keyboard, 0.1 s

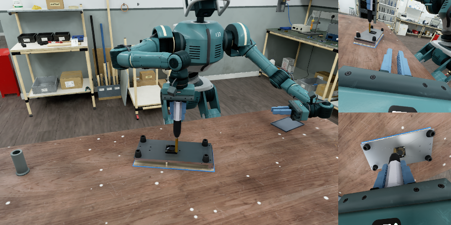R 35 443 815, -1 100 0, -100 -1 6, 29. L 472 502 981, -100 6 6, 6 0 100, 14. Base. Camera 656, 0 47 89, 100 -1 0

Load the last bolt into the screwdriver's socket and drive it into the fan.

R> x29
